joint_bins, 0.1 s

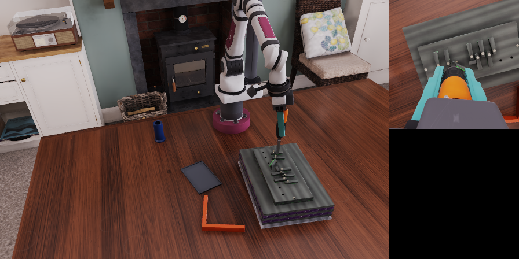R joints 1 15 104 -8 67 -87, 385 33 985, 8 15 -98, 89 -46 0, 30. Camera 1127 -416 1604, -79 17 -59, 25 97 -5

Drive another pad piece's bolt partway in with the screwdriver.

128 128 128 128 128 128 0
